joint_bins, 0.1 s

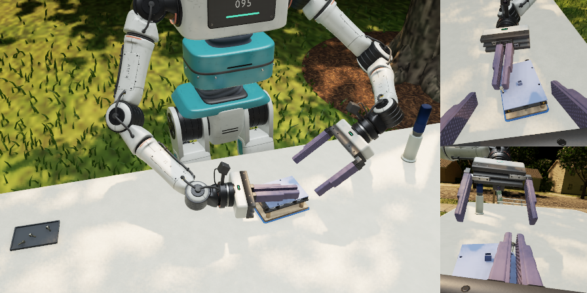R joints 29 27 -52 66 -37 49 -110, 502 8 76, 22 97 -7, 97 -22 -5, 8. L joints 44 37 -53 82 -77 67 -72, 480 63 106, -6 -79 -61, -100 8 0, 128. Torso joints 392. Base. Camera 1190 -456 831, -75 28 -60, 35 94 0

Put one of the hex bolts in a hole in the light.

128 128 128 127 128 128 128 0 128 128 128 128 128 128 128 255 128 128 128 128
